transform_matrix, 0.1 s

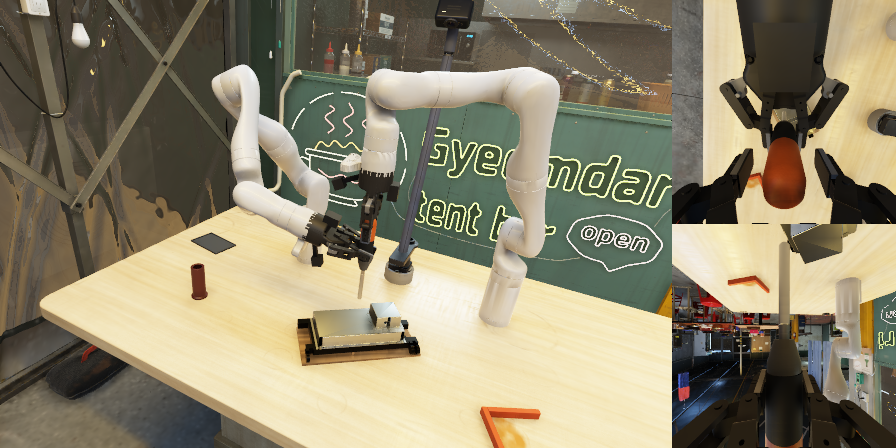R 400 -4 1050, -17 95 -26, -99 -17 1, 34. L 400 0 1109, -1 -1 -100, -98 -17 1, 66. Camera 1173 251 1484, -83 -36 -42, -43 90 8
right matrix: 0.038 -0.985 -0.168 0.400 -0.254 -0.172 0.952 -0.004 -0.966 0.006 -0.257 1.050; gripper: 0.034
left matrix: 0.173 -0.985 -0.007 0.400 -0.985 -0.173 -0.005 0.000 0.004 0.008 -1.000 1.109; gripper: 0.066

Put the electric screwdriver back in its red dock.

right matrix: 0.040 -0.985 -0.167 0.400 -0.254 -0.172 0.952 -0.004 -0.966 0.005 -0.257 1.050; gripper: 0.000
left matrix: 0.172 -0.985 -0.007 0.400 -0.985 -0.172 -0.005 0.000 0.004 0.008 -1.000 1.131
